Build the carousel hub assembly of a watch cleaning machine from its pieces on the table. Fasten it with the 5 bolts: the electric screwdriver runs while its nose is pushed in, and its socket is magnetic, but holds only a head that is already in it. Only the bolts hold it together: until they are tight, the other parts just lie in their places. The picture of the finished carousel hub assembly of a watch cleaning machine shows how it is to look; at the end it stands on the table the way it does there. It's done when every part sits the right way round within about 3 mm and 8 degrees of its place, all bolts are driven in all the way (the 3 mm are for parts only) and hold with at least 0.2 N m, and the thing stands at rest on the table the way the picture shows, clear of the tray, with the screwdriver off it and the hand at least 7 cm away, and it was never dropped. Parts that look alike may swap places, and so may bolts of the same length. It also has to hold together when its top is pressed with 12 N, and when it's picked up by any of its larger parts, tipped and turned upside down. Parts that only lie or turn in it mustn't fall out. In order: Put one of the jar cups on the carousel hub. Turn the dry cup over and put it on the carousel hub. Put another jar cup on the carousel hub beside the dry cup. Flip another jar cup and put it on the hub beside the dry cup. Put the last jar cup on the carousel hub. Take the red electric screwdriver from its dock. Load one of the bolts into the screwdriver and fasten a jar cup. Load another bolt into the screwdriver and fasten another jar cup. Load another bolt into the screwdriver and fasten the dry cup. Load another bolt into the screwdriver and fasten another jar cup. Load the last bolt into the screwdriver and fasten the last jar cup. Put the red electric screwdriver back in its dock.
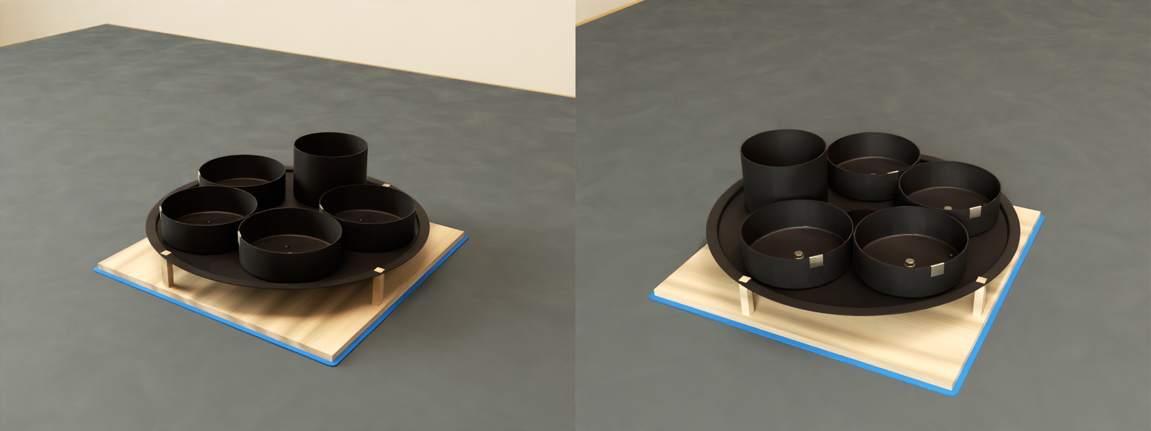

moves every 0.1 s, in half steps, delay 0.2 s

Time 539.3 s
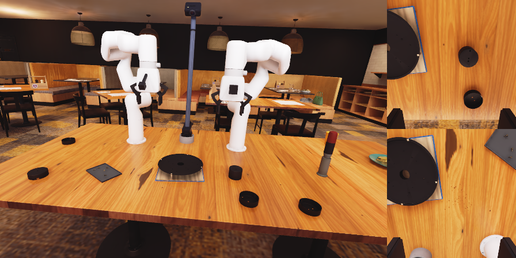C517 R454542478501600500400500508089e393482566 L544546461500600500600500492089e610486545

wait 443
R494504499500506500500 L504502500500494500500
R483508494500516500500 L510504497500484500500
R465518489500532500500 L521508492500468500500
R446526485500550500500 L533514485500450500500
R426538479500568500500 L544522478500430500500
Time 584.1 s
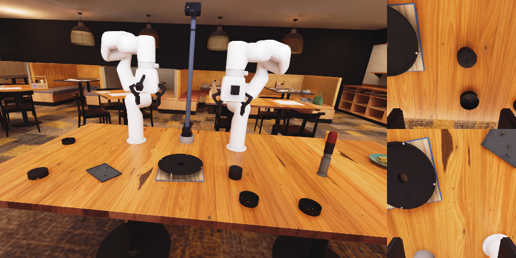C517 R451543477500600500401500516089e393482566 L546546461500600500600500501089e610486546

R413546476500582500500 L550528473500416500500
R405552475500590500500 L551534469500408500500
R405554473498592500500 L549540465500406500500
R405554471498590500500 L542542462500406500500
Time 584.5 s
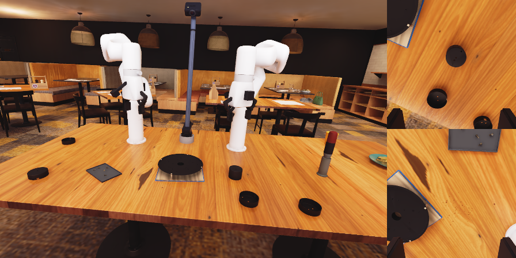C517 R435552473501600501424500565089e393483570 L555551456500600500585500553089e606485549

R407550471500588500500 L538544460498408500500e464488485
R405550471500590500500 L532548459498408500500
R405548471498588500500 L526550457500408500500
R405548471498588502500 L516550458500408500500
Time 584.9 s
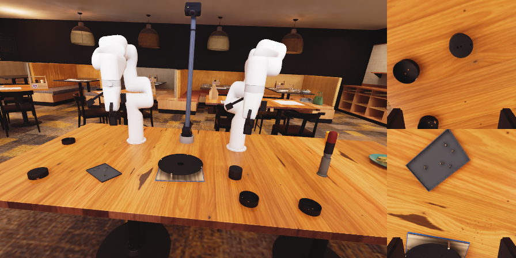C517 R414563466501600501484499599089e398481571 L564561447500600500528500596089e597482548

R401548470500592502500 L514552456498406500500
R405550469500590500500 L508552457498408498500
R407550469498590500500 L502550456498408498500
R408550469498590502500 L498552456498408500500
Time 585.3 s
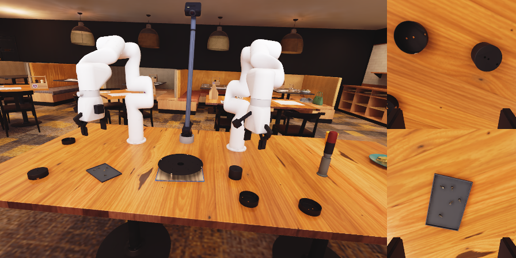C517 R392574460501600501550499587089e404480562 L568572438500600501459499591089e585479540

R407550469498590502500 L496552456498408500500
R405552469498590500500 L492552455498408500500
R405552469498588500500 L488552455498408500500e434524446
R403550469500590502500 L484554457498406500500
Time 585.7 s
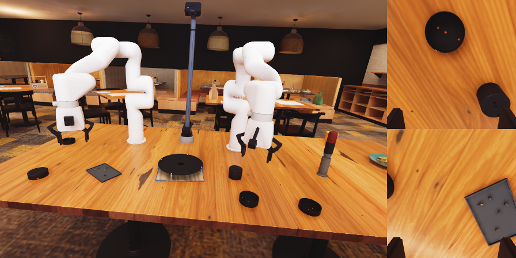C517 R372585453501600500594499535089e408480546 L568583428500600501410500543089e572481528

R405550471500590502500e506540401 L482552458498408500500
R409552471498586500500 L482556460500412500500
R419552474498576500500 L483558468500422500500
R434554478498562502500 L485558471498438500500
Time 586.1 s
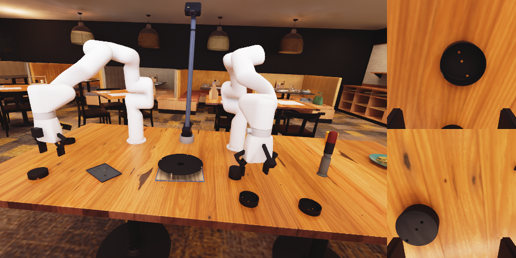C517 R353595448501600501597500475089e410487524 L565594420500600500402500481089e558488516

R454556486500544502500 L490556477498456500500
R475546490498524500500 L497546486498474500500
R490532497498508500500 L498532496
R498516498 L500518500500498500500
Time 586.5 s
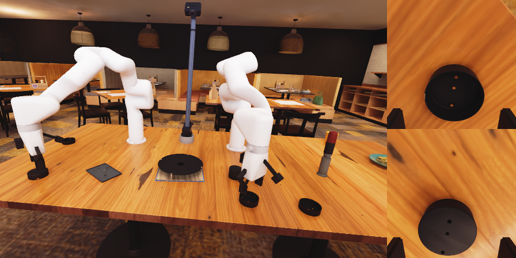C517 R338608443501600501573500432089e407497509 L562607413500600500423500436089e549496506

hold
hold
R500500502500500500500 L498500500
hold
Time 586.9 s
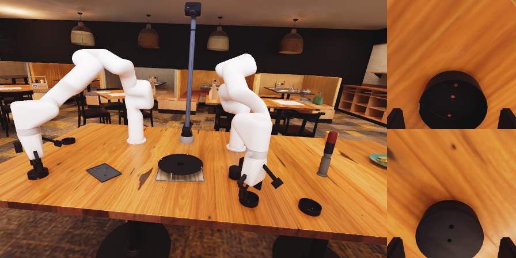C517 R337611443500600500572500431089e405500506 L562611413500600500425500434089e548499504

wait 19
L500506500
L500514500500502500500
L502524500
L502528498500502502500
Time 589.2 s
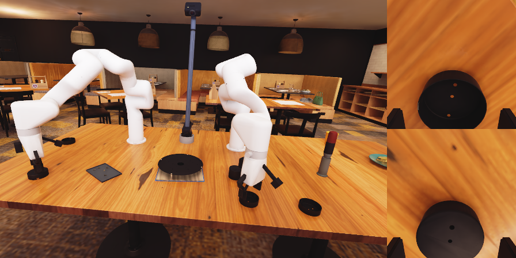C517 R337611443500600500572500431089e406500507 L562611413500600500424500435089e548499504

L502522500
L500510498500500502460
L498504498500500500460
L500502500500500500460
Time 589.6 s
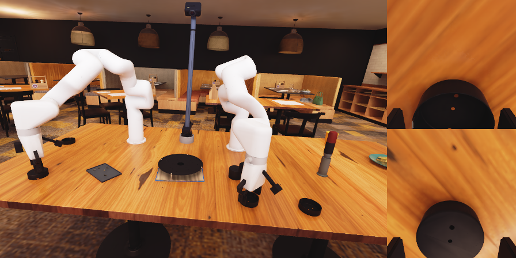C517 R337611443500600500572500431089e406500507 L562616413499600501423500436089e547501501

L500500500500500500500
L500500500500500500460
L500500500500500500460
L500500500500500500490
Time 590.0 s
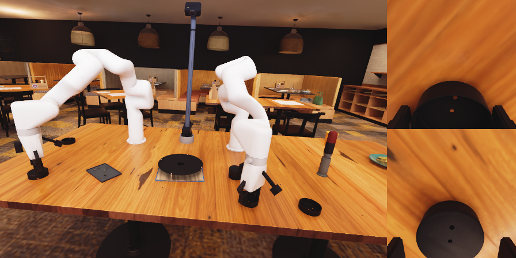C517 R337611443500600500572500431089e405500507 L562617413499600501423500436073e547501501

L500500500500500500490
L500500500500500500490
L500494500
L500484500
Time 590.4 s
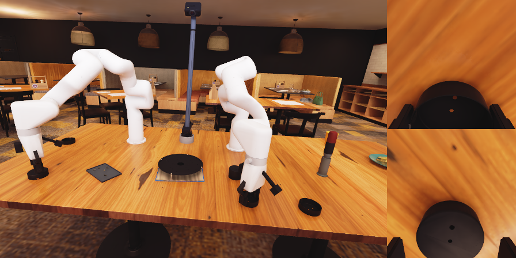C517 R337611443500600500572500431089e405500507 L562617412499600501423500436072e547501501

L498466500500502500500e500488516
L494452503500506500500
L481442508500520500500
L470440517500536500500
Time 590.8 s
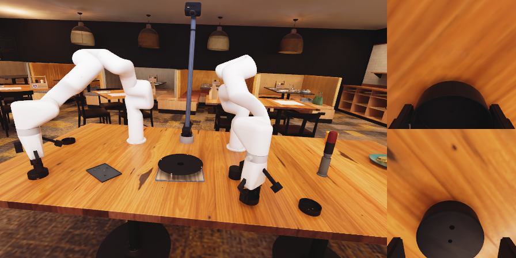C517 R337611443500600500572500431089e405500507 L562613413499600501423500436072e547500503

L448448527500554500500
L433458537500570500500
L420468544500580500500
L416474544500586500500
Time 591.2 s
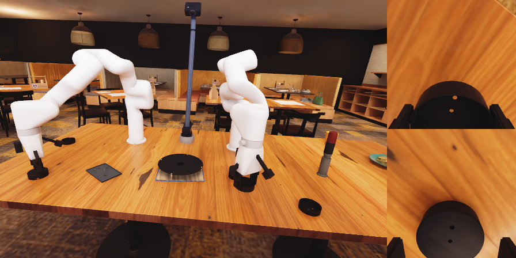C517 R337611443500600500572500431089e405500507 L555601416499600500409499458072e551493511

L410476547500590500500
L414482549500588498500
L412486549500588500500
L412492549500586500500
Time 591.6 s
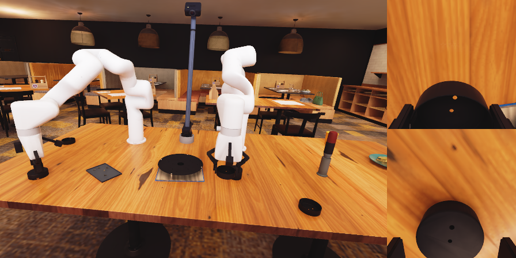C517 R337611443500600500572500431089e405500507 L539596424499600500401499513072e555487519

L413496553500590500500e494496521
L411498555500590500500
L411502551500588500500
L414508549500588500500
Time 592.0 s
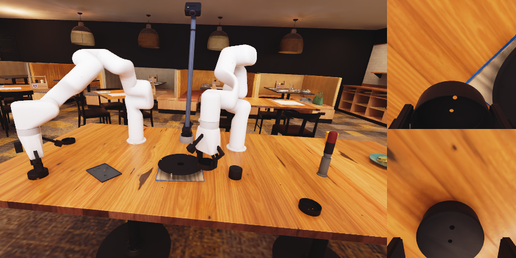C517 R337611443500600500572500431089e405500507 L518593437500600500437500578072e556485524

L414512549500588502500
L418516546500586502500
L426524543500578500500
L437534536500568500500
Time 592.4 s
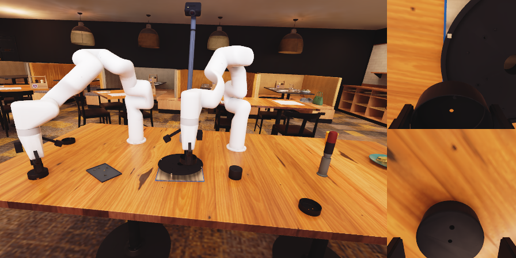C517 R337611443500600500572500431089e406500507 L499594448500600500500500600072e553486526

L454536525500550502500
L469536515500532502500
L485532508500516500500
L494524503
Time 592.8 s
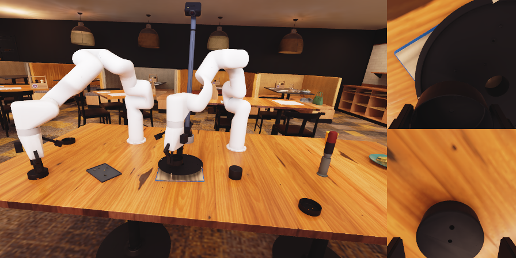C517 R337611443500600500572500431089e406500507 L485601456500600500549499587072e547488524

L498512500
hold
L500500500498502500500
hold
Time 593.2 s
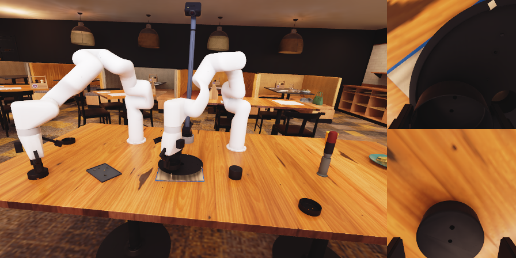C517 R337611443500600500572500431089e405500507 L483606457500600501555499583072e544490522

hold
hold
hold
hold
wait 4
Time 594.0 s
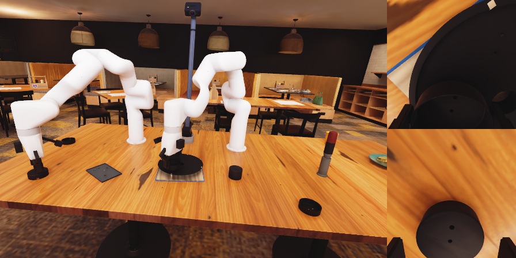C517 R337611443500600500572500431089e405500507 L483606457500600500556500583072e545490523

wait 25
L500502500
L500506500
L500508500
L500506500
L500504500500500498500
L500506502
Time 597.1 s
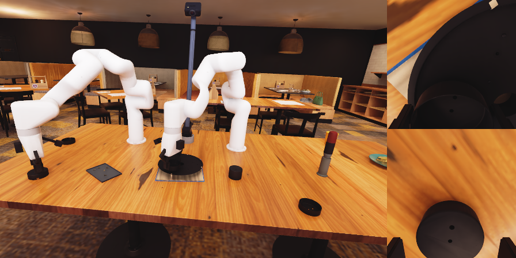C517 R337611443500600500572500431089e405500507 L483607457500600500556500583072e544491522

hold
L500504500
hold
L500502500
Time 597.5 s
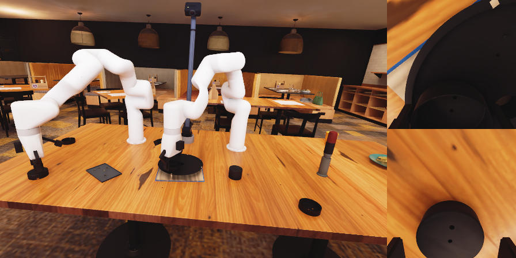C517 R337611443500600500572500431089e405500507 L483609457501600500556500583072e543491522

L500500500
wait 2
L498500500
L500500498
hold
L502500500
hold
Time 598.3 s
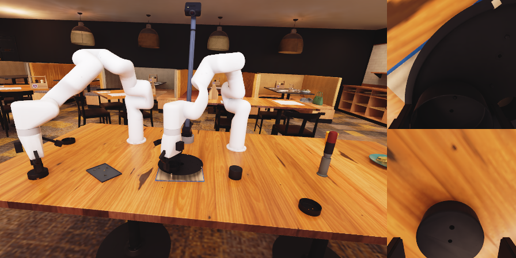C517 R337611443500600500572500431089e405500507 L483609457501600500556500583072e543491522

L500502500
L500504502
L500506502
hold
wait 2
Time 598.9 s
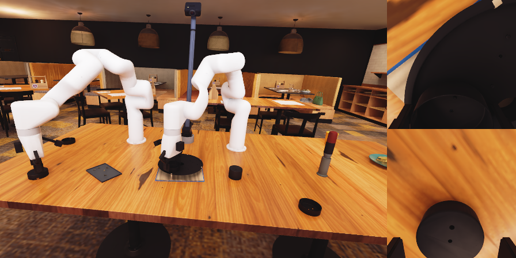C517 R337611443500600500572500431089e405500507 L483609457501600499556500583072e543491522

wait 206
L502506502500500500514
L502506502500500500513
hold
hold
L498496498
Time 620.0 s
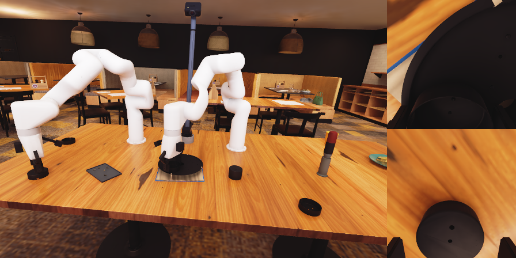C517 R337611443500600500572500431089e405500507 L483611457501600500556500583083e543491522

L500490500
L500480500e503494510
L506466495500496500500
L513452491500494500500
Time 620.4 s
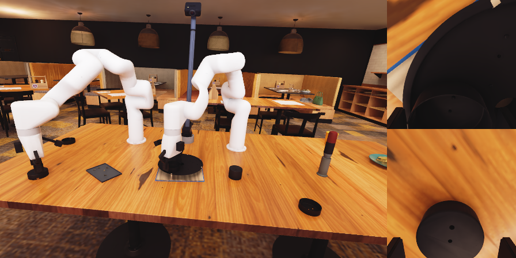C517 R337611443500600500572500431089e405500507 L483609457501600499556500583085e543491522

L530444477500484500500
L543446470502476500503
L566456457500466500500
L580468452500458500500
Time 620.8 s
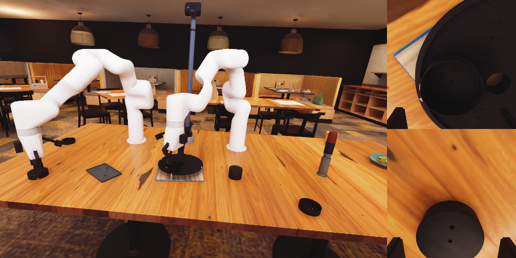C517 R337611443500600500572500431089e405500507 L487599454501600500548500587085e548488525

L598480458502452500500
L603482464500452500500
L608488475500452500500
L607498489500454500500
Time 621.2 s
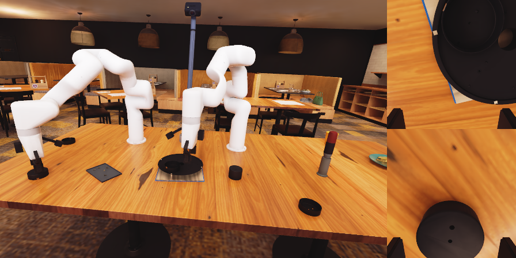C517 R337611443500600500572500431089e405500507 L506592445500600500518500598088e555485525

L611502503500452500500
L606506518500454500500
L601512530500454500500
L600518538500452500500
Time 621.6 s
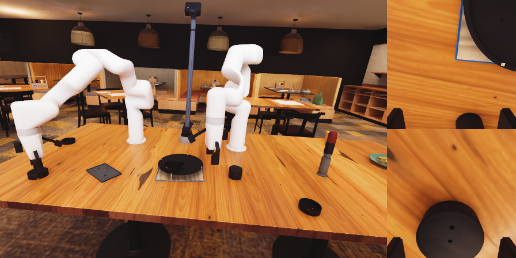C517 R337611443500600500572500431089e405500507 L529591444500600500482500598088e566481529

L587526546500456500500
L579532546500460500500
L556538539500470500500
L539542528500478500500
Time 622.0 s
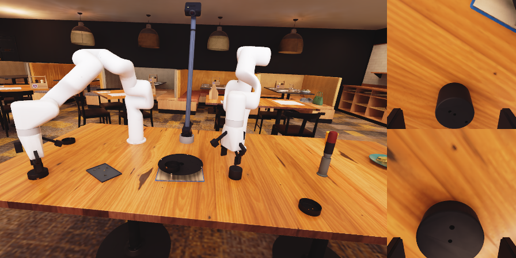C517 R337611443500600500572500431089e405500507 L550596452500600500450500587088e578479536

L517536514500490500500
L511528505
L502516500
hold
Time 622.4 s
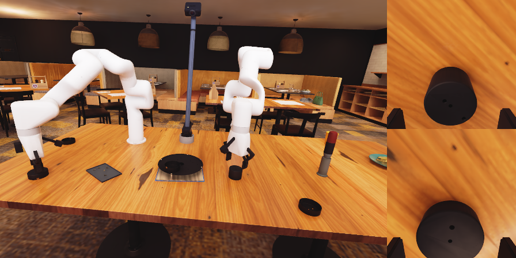C517 R337611443500600500572500431089e405500507 L557604457500600500439500579088e580479538

hold
hold
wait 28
L500508500
L500518500
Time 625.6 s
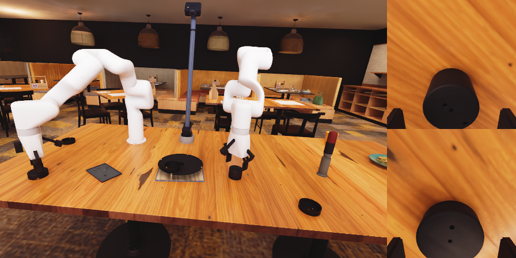C517 R337611443500600500572500431089e405500507 L557605457500600500439500579088e578479536

L502530502
L502534500
L500530502
L500516500500500500460
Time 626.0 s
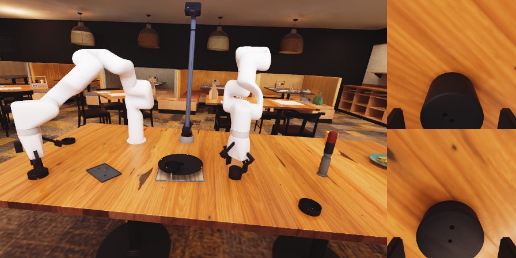C517 R337611443500600500572500431089e405500507 L557610457500600500439500579088e576480534

L500506500500500500460
L500502500500500500460
L500500500500500500460
L500500500500500500460
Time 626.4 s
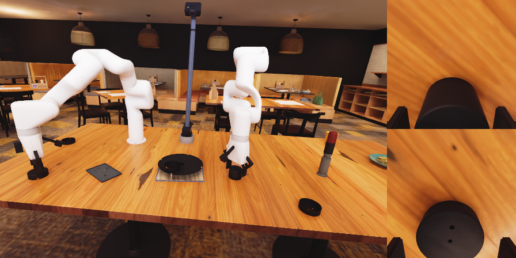C517 R337611443500600500572500431089e406500507 L558613457500600500439500579082e572480530

L500500500498500500460
L500500500500500500490
L500500500500500500490
R502500498 L500498500500500500490
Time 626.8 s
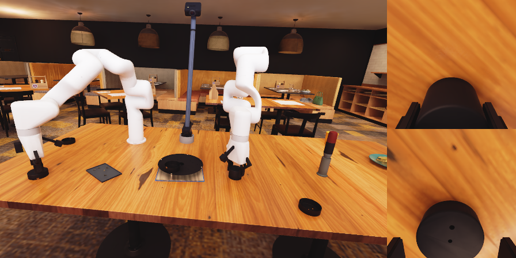C517 R337611443500600500572500431089e405500507 L557613457500600500439500579061e572480530

R510496497500506498500 L500492500
R522492494499510494500 L500482498
R539488488501520486500 L498466496500500502500
R559484482500530480500 L493450493501502506500
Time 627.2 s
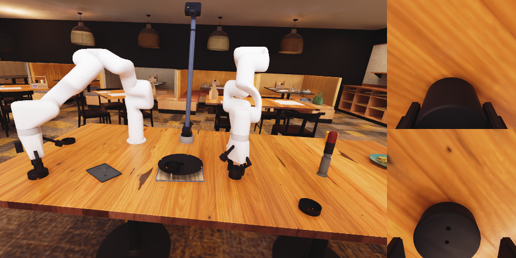C517 R338611443501600500571499429089e406500507 L557613457500600500439500579061e573480531

R580476478503540474500 L478440482502508516500
R592468479507548467500 L463440471503514528500
R601466480509552465500e513490511 L442446460502518542500
R605466484513552465500 L423450453499522552500
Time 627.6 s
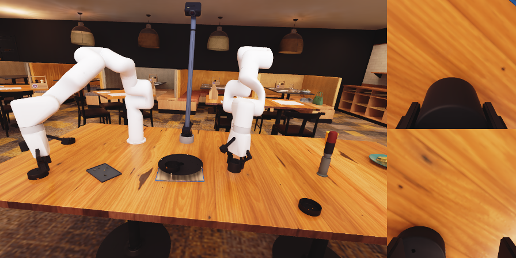C517 R353606439518598499549490413089e407498508 L554601455491600500443495582061e579479537

R609466485516550462500 L409452455496526559500
R611466487520550462500 L400450460492528565500
R614466493522548462500 L395452474489526567500
R610464499526546461500 L394452486485522568500e461510468
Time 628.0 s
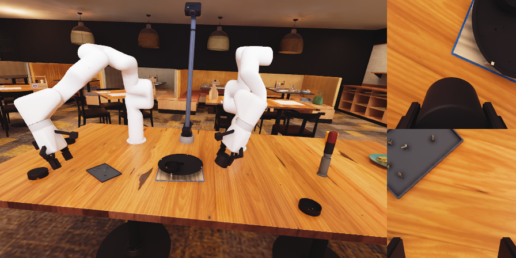C517 R376599435542591496509492401089e409495511 L537591445455589504463478590061e576480533

R605464504528544461500 L396452500483520568500
R607466506530542461500 L395448514481518568500
R601468508532538463500 L400448528480514566500
R602466512536536462500 L403452540480510564500
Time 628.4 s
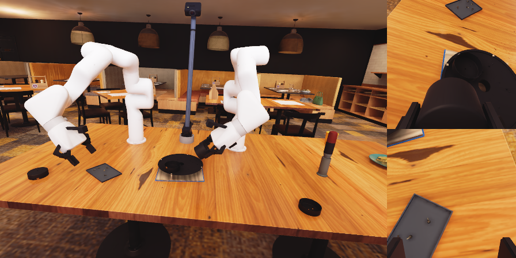C517 R400591435565576495476514404089e411492515 L515580444419558507492477597061e568482527

R602466518538534460500 L414460545480506560500
R601464522540532460500 L430466545481504554500
R599464526542528462500 L450476539486502544500
R601466530544524461500 L467484527489500531500
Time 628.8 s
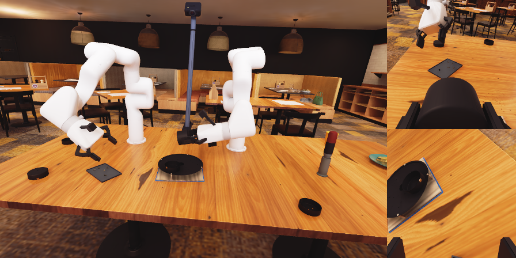C517 R422584438582557493460548422089e412489520 L495570452402518508506492599061e564483523

R598466533544522461500 L485494514494500517500
R596464535546520461500 L495498507
R594464537546516461500
R595466543548512461500
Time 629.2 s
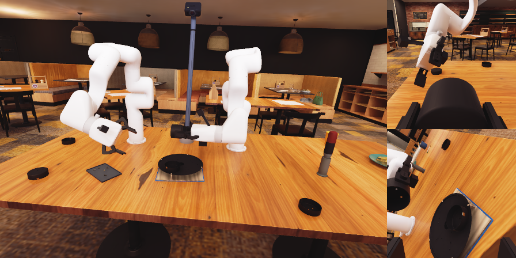C517 R441577444593537493465578448089e413487525 L489567457400500508508500600061e561485520

R591470545547510463500
R584472540541506468500
R580480532532502475500
R566486518520502482500
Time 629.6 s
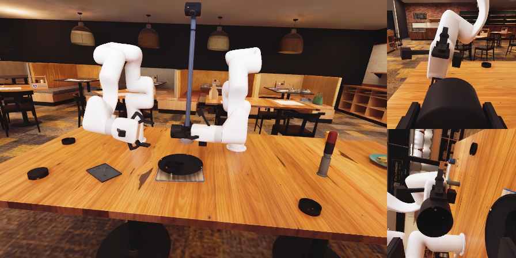C517 R463569453599510492489598486089e415485529 L489567457400500508508500600061e560485520

R549492509511502491500
R537498504
R518500500
hold
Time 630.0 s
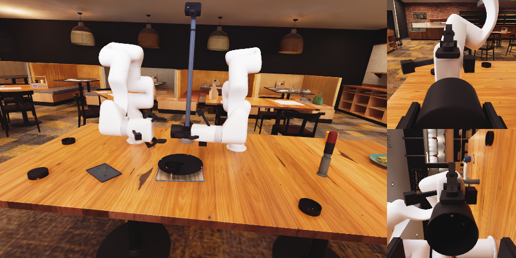C517 R477566457600500492500600500089e417484530 L489567457400500508508500600061e560485520

hold
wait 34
R502500500
R512500501
R522500502
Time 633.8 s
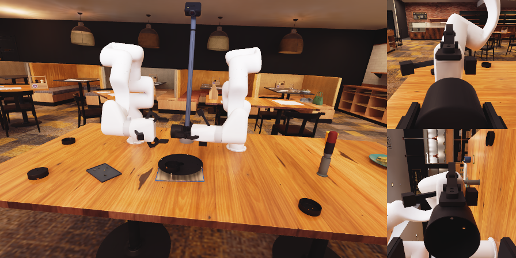C517 R478566457600500492500600500089e417484530 L489567457400500508508500600061e560485520

R534500503500498500500e516502498
R534502501
R526502503
R512500501500502500460
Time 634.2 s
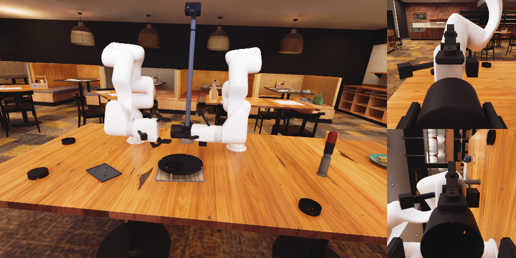C517 R482566457600500492500600500089e419484530 L489567457400500508508500600061e560485520

R504500502500500500460
R502500500500500500460
R498500498500500500460
R500500500500500500460
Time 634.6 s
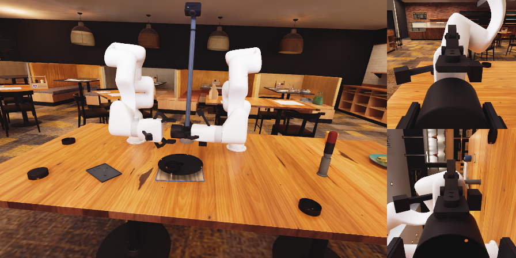C517 R486567458600500493500600500086e420485530 L489567457400500508508500600061e560485520

R500500500500500500460
R500500500500500500490
R500500500500500500490
R500500500500500500490 L500500500500500500528
